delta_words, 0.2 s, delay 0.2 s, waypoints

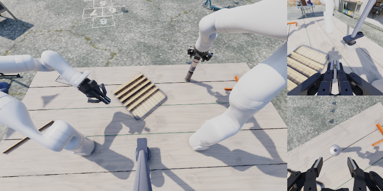R 334 558 618, 20 91 37, 88 0 -47, 63. L -200 595 337, 75 54 -37, -43 -2 -90, 6. Camera 811, 0 85 52, 100 0 0

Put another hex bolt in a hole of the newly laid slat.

R right 0 tipaway 0 L right 62 down 72 away 32 tipnear 3 tipright 8 close 2
